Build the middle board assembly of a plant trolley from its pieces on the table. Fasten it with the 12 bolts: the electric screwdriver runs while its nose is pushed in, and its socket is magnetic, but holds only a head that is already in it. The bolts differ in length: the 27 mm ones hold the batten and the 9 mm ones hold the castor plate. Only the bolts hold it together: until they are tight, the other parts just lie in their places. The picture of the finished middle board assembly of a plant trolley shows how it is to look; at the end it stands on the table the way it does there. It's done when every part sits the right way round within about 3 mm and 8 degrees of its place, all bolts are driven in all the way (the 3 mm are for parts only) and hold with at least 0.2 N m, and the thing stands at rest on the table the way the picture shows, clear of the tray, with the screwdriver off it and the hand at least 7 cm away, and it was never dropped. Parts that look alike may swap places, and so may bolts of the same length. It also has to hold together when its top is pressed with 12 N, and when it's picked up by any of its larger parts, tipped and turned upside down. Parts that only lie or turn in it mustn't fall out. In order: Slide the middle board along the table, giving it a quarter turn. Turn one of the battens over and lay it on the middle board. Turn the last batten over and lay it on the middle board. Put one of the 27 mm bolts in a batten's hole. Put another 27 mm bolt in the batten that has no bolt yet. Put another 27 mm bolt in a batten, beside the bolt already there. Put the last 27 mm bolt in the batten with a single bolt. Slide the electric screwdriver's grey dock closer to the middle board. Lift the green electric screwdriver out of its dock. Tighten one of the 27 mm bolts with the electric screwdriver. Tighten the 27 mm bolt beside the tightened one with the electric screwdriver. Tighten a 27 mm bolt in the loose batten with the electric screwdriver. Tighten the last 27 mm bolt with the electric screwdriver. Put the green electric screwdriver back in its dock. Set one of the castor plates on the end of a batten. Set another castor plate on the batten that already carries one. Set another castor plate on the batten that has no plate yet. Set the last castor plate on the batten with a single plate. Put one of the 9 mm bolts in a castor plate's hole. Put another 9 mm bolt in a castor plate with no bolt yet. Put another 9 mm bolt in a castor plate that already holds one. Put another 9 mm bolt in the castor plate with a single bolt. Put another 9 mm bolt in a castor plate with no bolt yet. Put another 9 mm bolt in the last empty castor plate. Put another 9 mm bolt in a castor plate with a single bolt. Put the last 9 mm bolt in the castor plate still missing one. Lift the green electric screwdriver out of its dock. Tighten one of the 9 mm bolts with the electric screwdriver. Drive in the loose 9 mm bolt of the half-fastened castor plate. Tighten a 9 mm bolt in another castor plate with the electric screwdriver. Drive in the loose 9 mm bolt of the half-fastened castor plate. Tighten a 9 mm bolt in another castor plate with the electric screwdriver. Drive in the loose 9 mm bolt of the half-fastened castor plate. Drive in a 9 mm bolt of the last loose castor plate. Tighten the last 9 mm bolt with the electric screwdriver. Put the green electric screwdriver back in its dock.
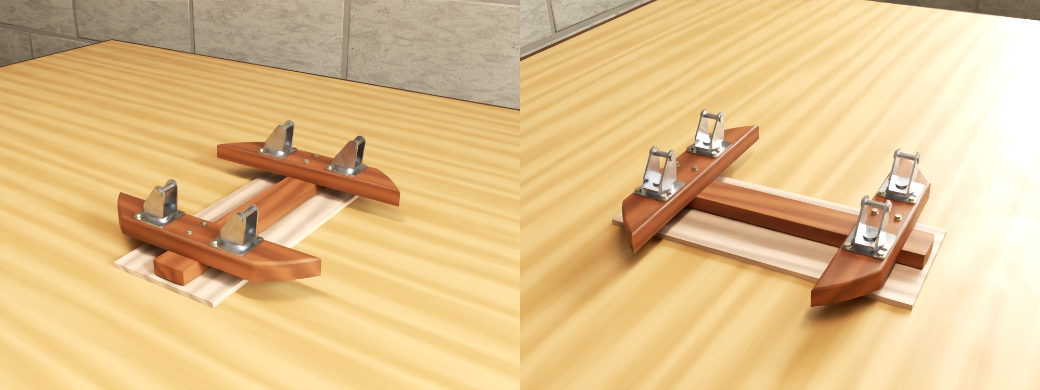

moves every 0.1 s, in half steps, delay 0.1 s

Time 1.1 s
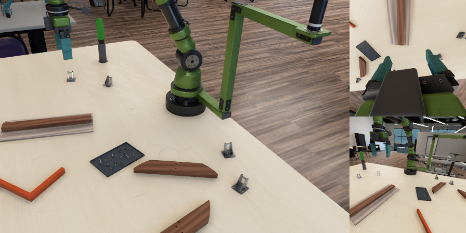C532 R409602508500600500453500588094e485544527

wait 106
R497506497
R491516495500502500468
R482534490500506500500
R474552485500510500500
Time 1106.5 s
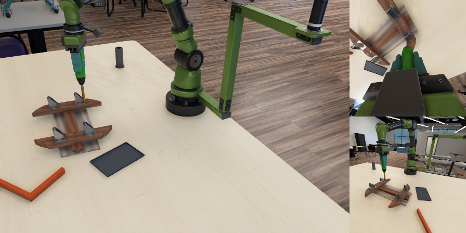C532 R417621518500600500503500600034e492541523

hold
hold
hold
hold
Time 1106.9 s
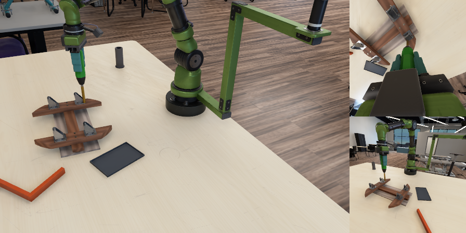C532 R417621518500600500503500600034e492541523

hold
hold
hold
hold
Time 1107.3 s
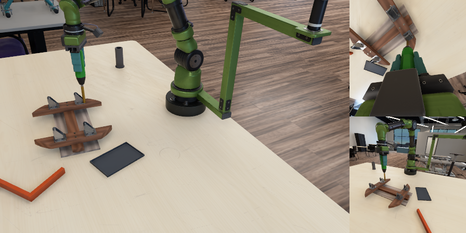C532 R417621518500600500503500600034e492541523

hold
hold
hold
R500506500
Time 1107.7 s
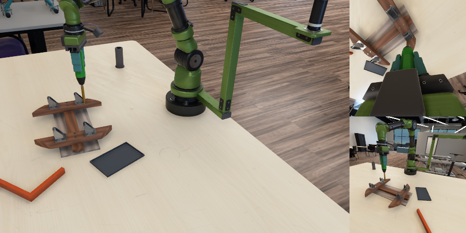C532 R417621518500600500503500600034e492541523

R500502497503500500500
R502498491507500501500
R504500477517500505500
R508504464527500505500
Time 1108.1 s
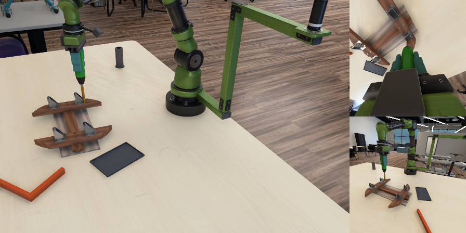C532 R417620517500600503503497600034e492541522

R509508460530500505500
R509512463529502507500
R509514463529500507500
R509512463529500507500
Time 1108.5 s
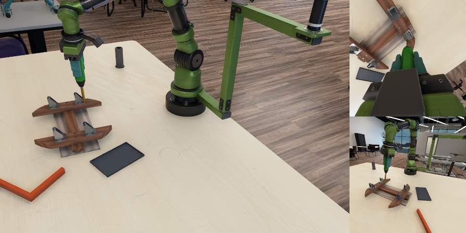C532 R419621509495597525504475597034e493543515

R508508467524500506500
R507498471517500505500
R504474477509500502500
R500456484503500500500
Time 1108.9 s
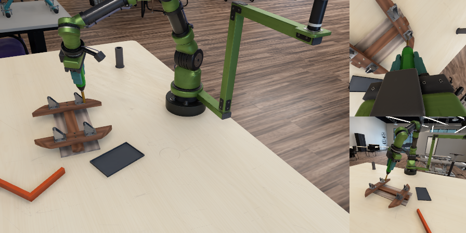C532 R421622502491590543506458590034e493545507

R497456500494500498500
R493464520484502494500
R483476549474502490500
R478488571465500488500
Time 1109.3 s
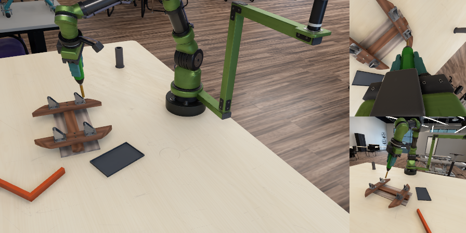C532 R420614502493592539505462592034e494544510

R475492582460500491500
R480496581460500494500
R486506568470500498500
R490514547479500500500
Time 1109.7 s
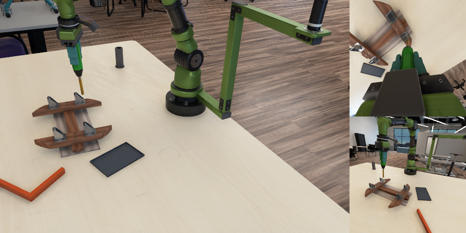C532 R415613519500599510504490599032e491542521

R497516524489500501500
R501514508
R500508500
hold
